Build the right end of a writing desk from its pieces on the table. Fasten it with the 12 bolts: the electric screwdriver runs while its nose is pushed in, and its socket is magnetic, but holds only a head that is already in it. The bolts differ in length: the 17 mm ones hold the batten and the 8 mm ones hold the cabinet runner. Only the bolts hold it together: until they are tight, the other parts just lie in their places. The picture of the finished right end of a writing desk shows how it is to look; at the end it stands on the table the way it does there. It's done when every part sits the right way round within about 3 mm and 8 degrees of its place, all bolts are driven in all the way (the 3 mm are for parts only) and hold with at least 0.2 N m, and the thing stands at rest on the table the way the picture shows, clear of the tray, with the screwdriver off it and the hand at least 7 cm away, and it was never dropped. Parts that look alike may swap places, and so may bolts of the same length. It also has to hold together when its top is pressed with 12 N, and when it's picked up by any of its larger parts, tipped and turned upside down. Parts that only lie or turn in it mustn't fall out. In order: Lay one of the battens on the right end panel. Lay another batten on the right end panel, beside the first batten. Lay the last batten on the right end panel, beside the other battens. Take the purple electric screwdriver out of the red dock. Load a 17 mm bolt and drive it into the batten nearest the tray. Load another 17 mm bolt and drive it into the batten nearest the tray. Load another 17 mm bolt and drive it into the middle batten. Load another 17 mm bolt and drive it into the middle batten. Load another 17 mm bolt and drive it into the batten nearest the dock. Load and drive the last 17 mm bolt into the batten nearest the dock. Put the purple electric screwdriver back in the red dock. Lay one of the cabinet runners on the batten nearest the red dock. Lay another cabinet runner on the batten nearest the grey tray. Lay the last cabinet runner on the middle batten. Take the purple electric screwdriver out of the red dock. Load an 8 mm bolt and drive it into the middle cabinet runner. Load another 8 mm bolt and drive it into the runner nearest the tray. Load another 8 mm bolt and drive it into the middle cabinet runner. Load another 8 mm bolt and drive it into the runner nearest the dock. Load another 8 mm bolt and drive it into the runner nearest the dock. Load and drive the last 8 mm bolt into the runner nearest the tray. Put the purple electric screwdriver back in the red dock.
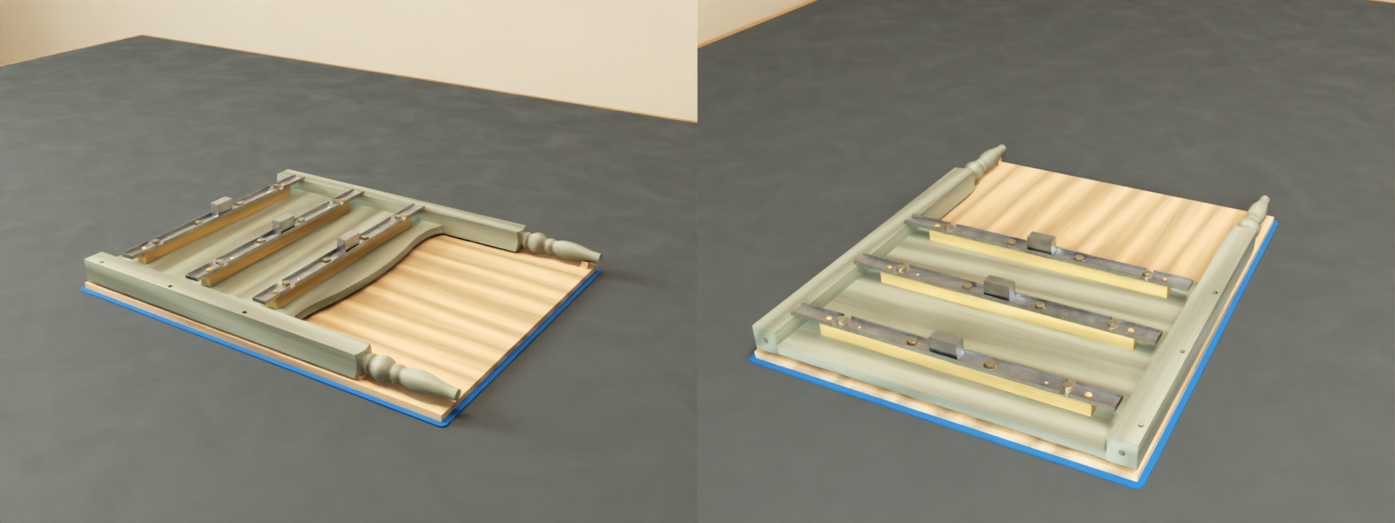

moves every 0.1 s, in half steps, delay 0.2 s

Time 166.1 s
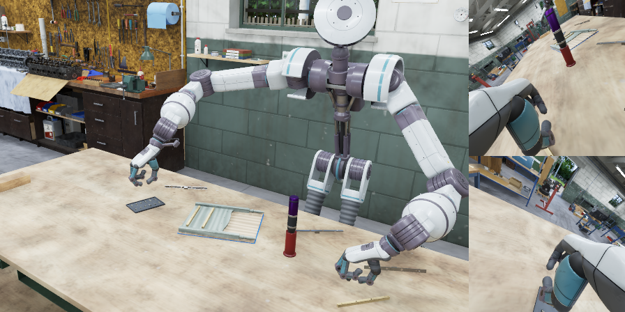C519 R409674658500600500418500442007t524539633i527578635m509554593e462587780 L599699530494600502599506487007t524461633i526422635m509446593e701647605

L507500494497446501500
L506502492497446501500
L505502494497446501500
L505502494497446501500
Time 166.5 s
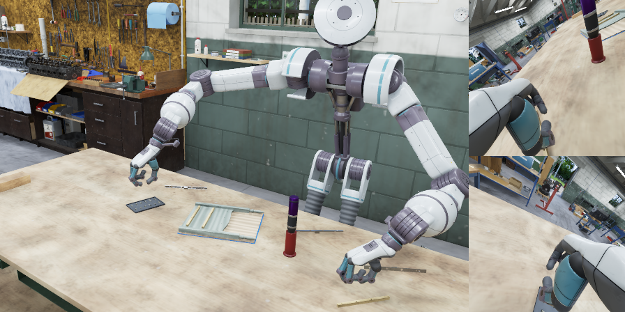C519 R409674658500600500418500442007t524539633i527578635m509554593e462587780 L601699529494600500596506526007t524461633i526422635m509446593e708650612

L505502494497446501500
L505502494497446501500
L505502494498446499500
L505502494498446499500
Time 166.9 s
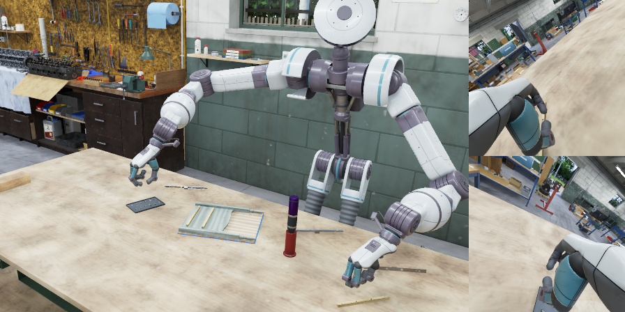C519 R409674658500600500418500442007t524539633i527578635m509554593e462587780 L601699527494600498582507557007t524461633i526422635m509446593e710654618

L505502494498446499500
L502504495499446497500
L503502493497446497500
L503502493497446497500
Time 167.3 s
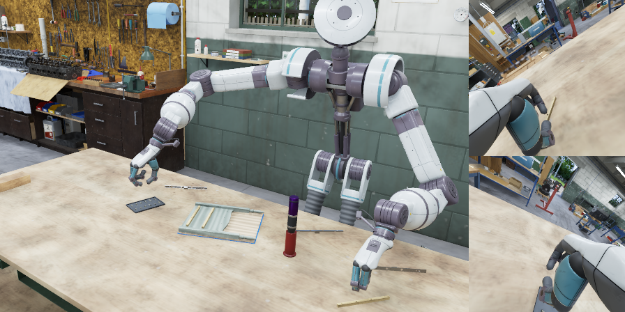C519 R409674658500600500418500442007t524539633i527578635m509554593e462587780 L603700526495600495550507587007t524461633i526422635m509446593e701665629

L503502493499446497500
L502502495499446497500
L503502493499446497500
L503502493499446497500
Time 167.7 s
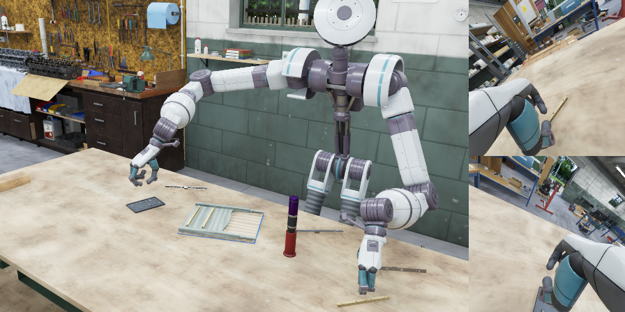C519 R409674658500600500418500442007t524539633i527578635m509554593e462587780 L604700524497600494513506599007t524461633i526422635m509446593e687673635

L503504493499448497500
L503512493500456496500
L503516493500464496500
L505522494500476496500
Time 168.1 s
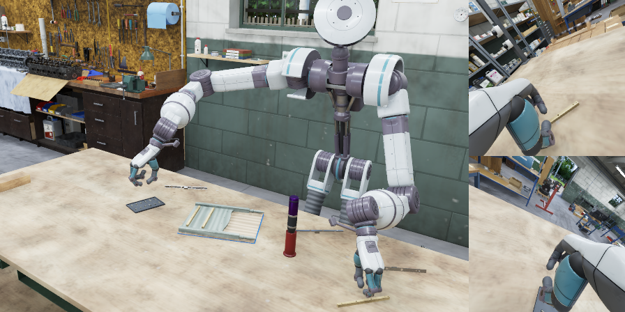C519 R409674658500600500418500442007t524539633i527578635m509554593e462587780 L605701523499600493480506598007t524461633i526422635m509446593e675676638

L503524493499488497500
L503522493499494497500
L502514496
hold
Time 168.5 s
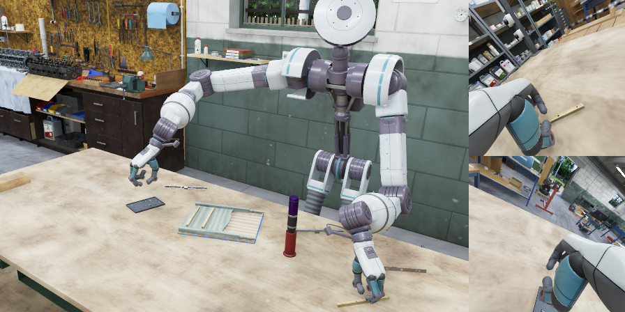C519 R409674658500600500418500442007t524539633i527578635m509554593e462587780 L606706521502600493465507594007t524461633i526422635m509446593e667677639

hold
hold
L500502500
hold
hold
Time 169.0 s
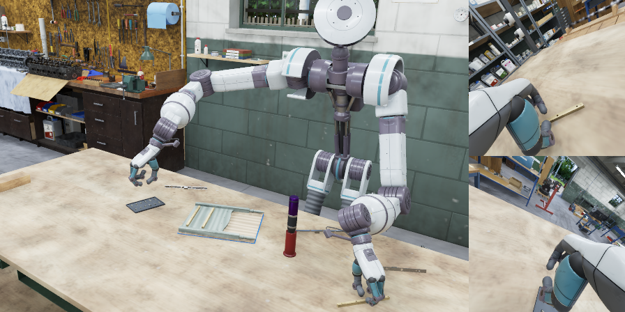C519 R409674658500600500418500442007t524539633i527578635m509554593e462587780 L606707521502600493465507593007t524461633i526422635m509446593e666677639

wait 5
L499504502
L498508504499502502500
L496512505
L497512503
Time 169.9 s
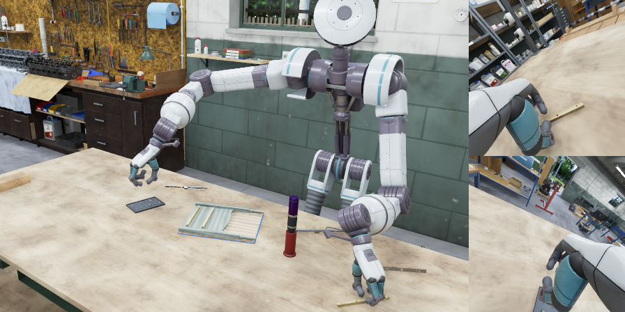C519 R409674658500600500418500442007t524539633i527578635m509554593e462587780 L606708521502600493465507594007t524461633i526422635m509446593e667677639

L497508501
hold
hold
hold
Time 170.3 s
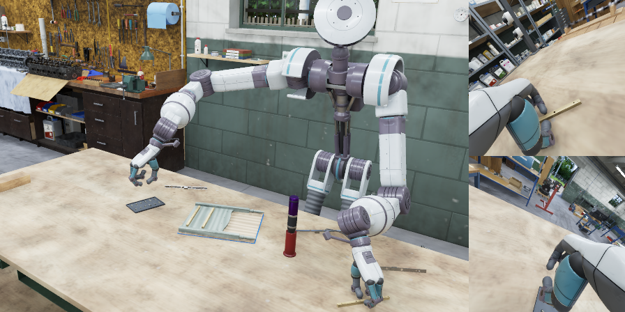C519 R409674658500600500418500442007t524539633i527578635m509554593e462587780 L605710522501600493466507594007t524461633i526422635m509446593e667677640

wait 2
L498502499
L498504499
hold
L500504500
hold
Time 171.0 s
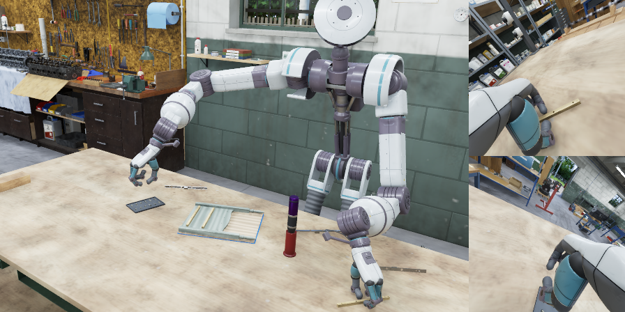C519 R409674658500600500418500442007t524539633i527578635m509554593e462587780 L605710521501600493466507594007t524461633i526422635m509446593e666677640

L500504500t500500501
L500506500
L500504500t500499501i500502500
Lt500501501i500501500
Lt500499500i500502499m500500498
Lt501497499i501503498m500501496
hold
L501502498m500500496
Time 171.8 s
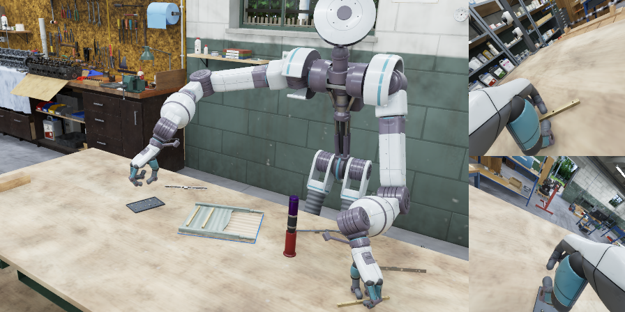C519 R409674658500600500418500442007t524539633i527578635m509554593e462587780 L605710522501600493466507594005t524460633i526424635m509446592e666678640

Li500501500m500500496
Lt500499500i500501500m500500496
L500502500t500499500i500501500m500500496
Lt500498500i500502500m500500496
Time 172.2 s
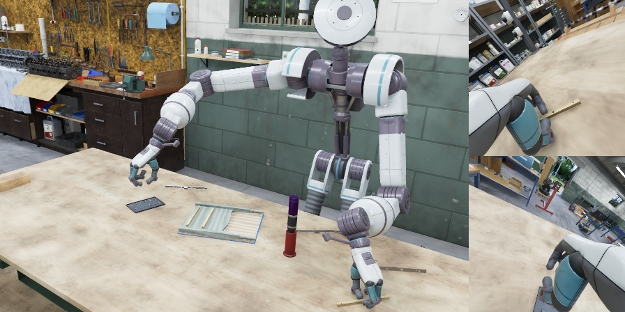C519 R409674658500600500418500442007t524539633i527578635m509554593e462587780 L605711521501600493466507594001t525457632i527426634m509446586e666678640

L500504500t500499501i500501501m500500496
Lt500499500i500501500m500499497
Lt500499500i500502500
Lt500498500m500498498
